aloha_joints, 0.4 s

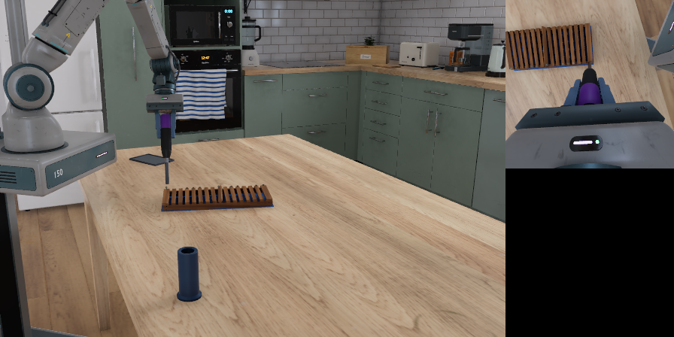R joints -42 33 26 119 -38 55 -18, 287 310 178, 15 -36 -92, -92 -40 0, 31. Torso joints 564. Base. Camera 990 -1156 513, -27 93 -27, 96 28 0
[-0.736, 0.573, 0.457, 2.076, -0.663, 0.968, -0.315, 0.29, 0.564, 0.000, 0.000, 0.000]

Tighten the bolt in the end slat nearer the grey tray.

[-0.743, 0.582, 0.453, 2.086, -0.671, 0.955, -0.299, 0.20, 0.564, 0.000, 0.000, 0.000]
